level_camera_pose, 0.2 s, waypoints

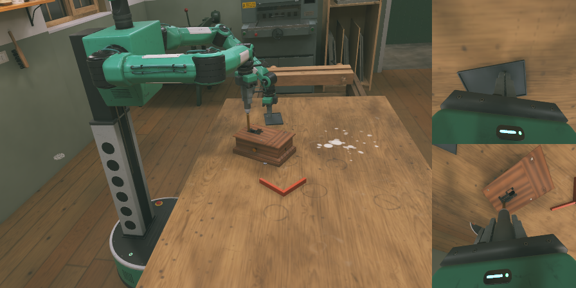R 84 543 1387, 0 100 0, 47 0 -88, 35. L 228 786 1730, 0 100 0, 41 0 91, 2. Base. Camera 801, -5 48 88, 100 10 0
R521636597500600500547500412035 L557696683500600500541500591002 B500500500

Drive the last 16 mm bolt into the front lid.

R521637597500600500547500412025 L557697683500600500541500591000
